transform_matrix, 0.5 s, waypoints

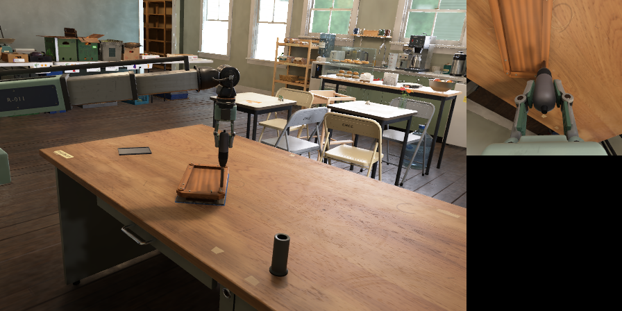R 753 -374 205, 0 -1 -100, 74 -67 0, 34. Base. Camera -147 -1303 578, 68 66 -31, 71 -70 6
matrix: 0.669 0.743 0.000 0.753 0.743 -0.669 -0.007 -0.374 -0.005 0.004 -1.000 0.205; gripper: 0.034
base: 0.000 0.000 0.000

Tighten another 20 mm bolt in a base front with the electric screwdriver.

matrix: 0.670 0.743 -0.004 0.753 0.743 -0.670 -0.005 -0.374 -0.006 0.000 -1.000 0.197; gripper: 0.024
